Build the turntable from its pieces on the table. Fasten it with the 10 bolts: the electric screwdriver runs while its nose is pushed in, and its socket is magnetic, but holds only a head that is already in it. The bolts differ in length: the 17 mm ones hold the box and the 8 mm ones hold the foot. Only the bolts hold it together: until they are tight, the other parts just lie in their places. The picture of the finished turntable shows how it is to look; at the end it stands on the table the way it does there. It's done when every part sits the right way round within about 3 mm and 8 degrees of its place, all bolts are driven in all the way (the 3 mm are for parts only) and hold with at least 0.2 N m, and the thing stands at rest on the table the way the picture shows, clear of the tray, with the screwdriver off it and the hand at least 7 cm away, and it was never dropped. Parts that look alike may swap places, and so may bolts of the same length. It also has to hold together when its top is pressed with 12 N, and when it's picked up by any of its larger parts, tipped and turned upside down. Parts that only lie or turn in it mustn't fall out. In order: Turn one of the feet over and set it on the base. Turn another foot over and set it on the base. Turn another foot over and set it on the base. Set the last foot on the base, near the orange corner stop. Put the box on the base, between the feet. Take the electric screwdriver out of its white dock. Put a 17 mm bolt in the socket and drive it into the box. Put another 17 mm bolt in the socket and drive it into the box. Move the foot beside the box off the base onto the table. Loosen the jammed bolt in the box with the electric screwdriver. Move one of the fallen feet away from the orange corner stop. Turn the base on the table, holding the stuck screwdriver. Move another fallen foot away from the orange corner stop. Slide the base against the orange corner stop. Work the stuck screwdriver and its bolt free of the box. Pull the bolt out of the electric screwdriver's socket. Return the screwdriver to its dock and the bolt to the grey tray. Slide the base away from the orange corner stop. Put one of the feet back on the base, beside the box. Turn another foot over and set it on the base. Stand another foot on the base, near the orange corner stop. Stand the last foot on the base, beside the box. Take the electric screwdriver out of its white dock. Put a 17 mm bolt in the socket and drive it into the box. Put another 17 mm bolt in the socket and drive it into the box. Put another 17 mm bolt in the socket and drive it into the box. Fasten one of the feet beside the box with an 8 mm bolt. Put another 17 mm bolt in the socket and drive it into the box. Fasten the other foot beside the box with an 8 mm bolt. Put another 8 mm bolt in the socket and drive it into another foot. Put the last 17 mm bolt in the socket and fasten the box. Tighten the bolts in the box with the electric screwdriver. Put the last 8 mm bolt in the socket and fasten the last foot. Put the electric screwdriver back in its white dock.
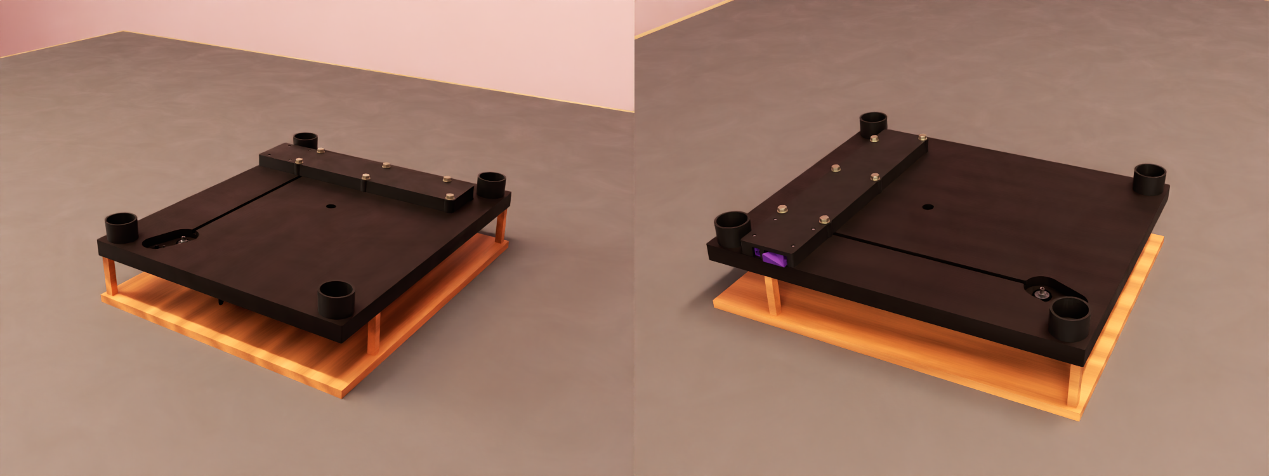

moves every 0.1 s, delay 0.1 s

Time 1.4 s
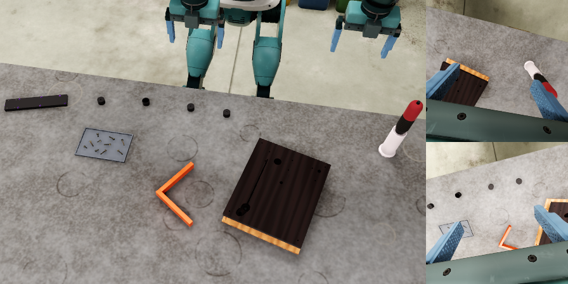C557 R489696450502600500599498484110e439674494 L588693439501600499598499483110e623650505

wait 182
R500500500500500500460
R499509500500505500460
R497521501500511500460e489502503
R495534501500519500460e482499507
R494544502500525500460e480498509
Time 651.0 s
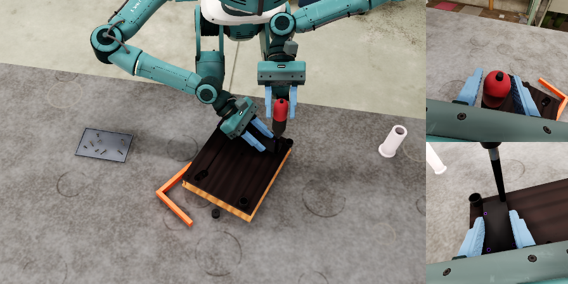C557 R539753412572551454447499415039e430711464 L542705397495544410401511511044e612663469

hold
hold
hold
hold
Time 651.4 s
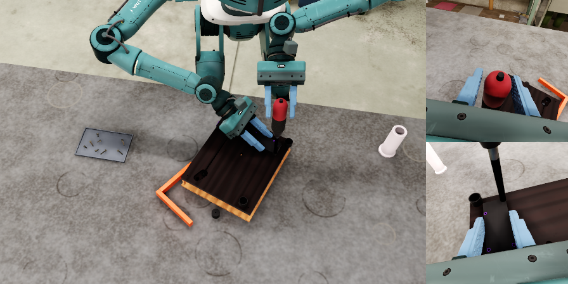C557 R539753412572551454447499415039e430712464 L542705397495544410401511511044e612663469

hold
hold
hold
hold
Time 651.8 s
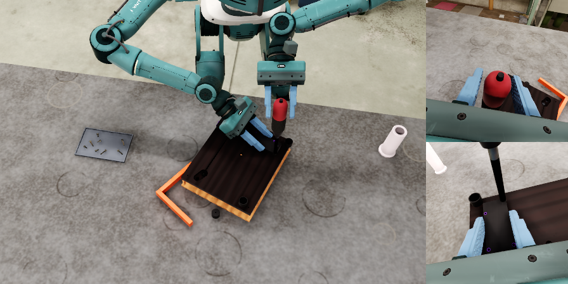C557 R539753413572551454447499415039e430712464 L542705397495544410401511511044e612663469

hold
hold
hold
hold
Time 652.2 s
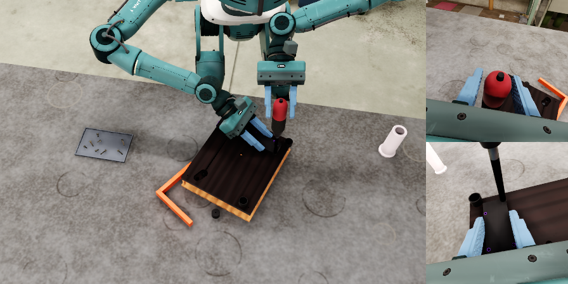C557 R539753413572551454447499415039e430712464 L542705397495544410401511511044e612663469

hold
hold
hold
hold
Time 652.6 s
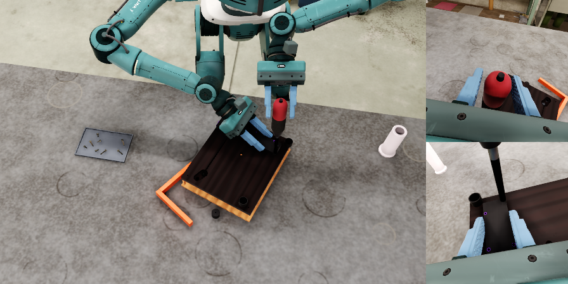C557 R539753413572551454447499415039e430712464 L542705397495544410401511511044e612663469

hold
hold
hold
hold
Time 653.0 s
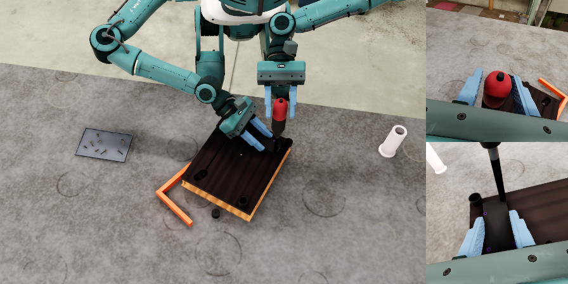C557 R539753413572551454447499415039e430711464 L542705397495544410401511511044e612663469

hold
hold
hold
hold
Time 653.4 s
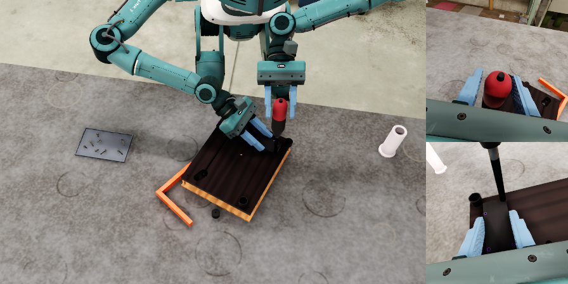C557 R539753413572551454447499415038e430711464 L542705397495544410401511511044e612663469

hold
hold
hold
hold
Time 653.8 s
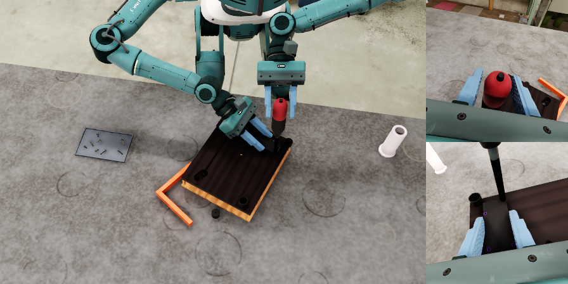C557 R539753413572551454447499415038e430711464 L542705397495544410401511511044e612663469

hold
hold
hold
hold
